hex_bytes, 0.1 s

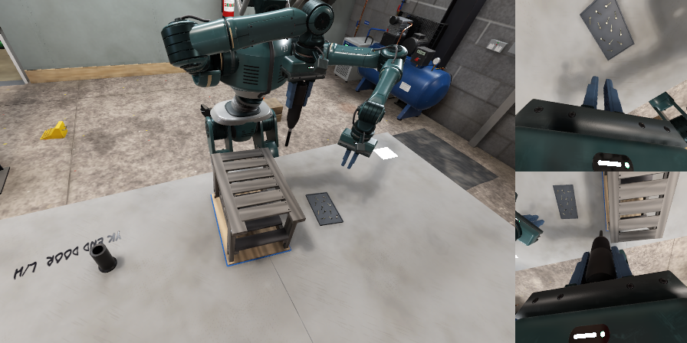R 144 324 637, 0 100 0, -91 -1 -42, 37. L 383 555 660, 1 100 0, -84 0 55, 12. Base. Camera 735, 7 69 72, 99 -10 0

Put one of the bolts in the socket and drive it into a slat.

800800800800800800FEE8927AE8737FF7FDA1EE3D800800800
